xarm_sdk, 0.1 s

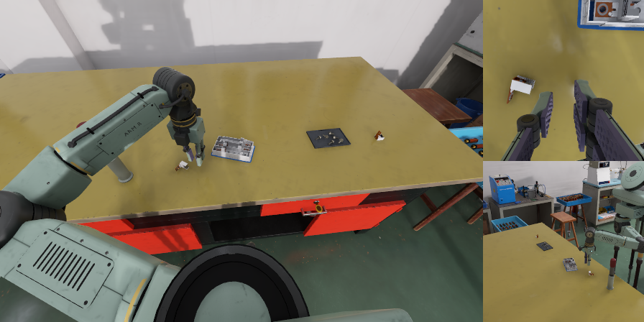R 649 96 73, 1 -1 -100, -32 -95 0, 22. Base. Camera 232 -9 543, 63 -7 -77, -11 -99 0
arm.set_servo_cartesian([648.9, 95.7, 72.8, 179.9, -0.8, -18.7])
arm.set_gripper_position(154)
base.move(0.0, 0.0, 0.0)

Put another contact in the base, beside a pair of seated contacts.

arm.set_servo_cartesian([649.4, 100.7, 73.8, 179.6, -5.4, -11.7])
arm.set_gripper_position(155)
base.move(0.2, -0.3, 0.0)
